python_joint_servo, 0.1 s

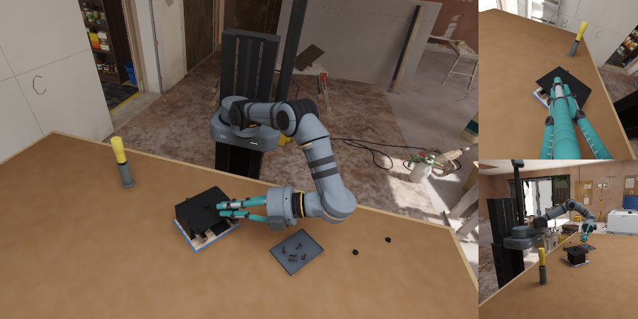R joints -27 -15 56 74 -91 127 43, 549 101 147, 2 -92 -39, -55 -33 77, 15. Torso joints 639. Base. Camera 999 224 704, -76 -16 -63, -26 96 8
arm.servo_j([-0.466, -0.256, 0.986, 1.297, -1.588, 2.217, 0.742])
arm.gripper.move(0.015)
torso.move(0.639)
base.move(0.000, 0.000, 0.000)

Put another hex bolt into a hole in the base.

arm.servo_j([-0.441, -0.294, 0.991, 1.374, -1.605, 2.221, 0.945])
arm.gripper.move(0.010)
